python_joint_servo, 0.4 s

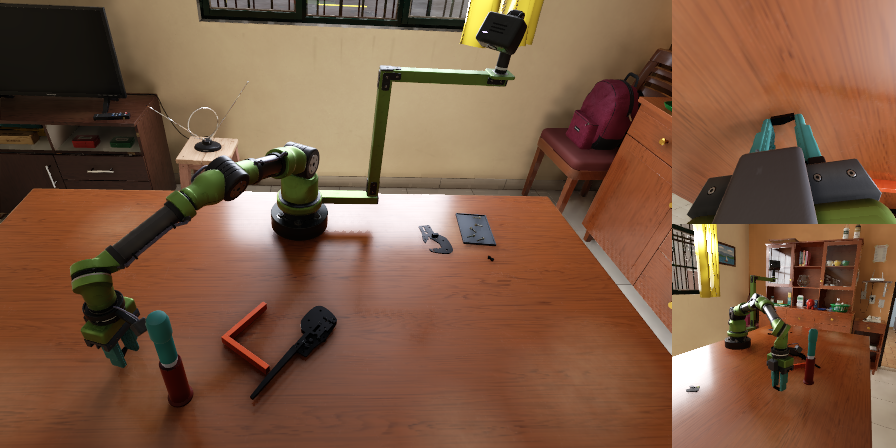R joints 28 67 -24 43 -2 87 38, 482 -348 29, 0 2 -100, -95 31 0, 31. Camera 1037 26 797, -79 7 -61, 4 100 5
arm.servo_j([0.482, 1.171, -0.416, 0.755, -0.026, 1.521, 0.657])
arm.gripper.move(0.031)

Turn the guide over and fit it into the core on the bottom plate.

arm.servo_j([0.621, 1.104, -0.249, 0.868, 0.088, 1.695, 0.443])
arm.gripper.move(0.000)
